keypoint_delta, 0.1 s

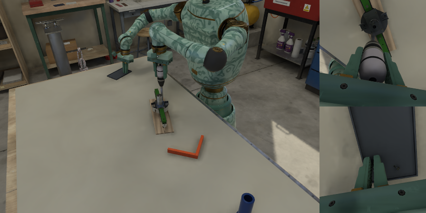R -275 762 1532, -11 98 -14, -79 0 62, 6. L -22 560 1070, 0 100 1, -87 0 48, 36. Base. Camera 779, -3 57 82, 100 5 0

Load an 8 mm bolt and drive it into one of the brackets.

R500502500503500497496500502 L499502500532500483470500517 B500500500
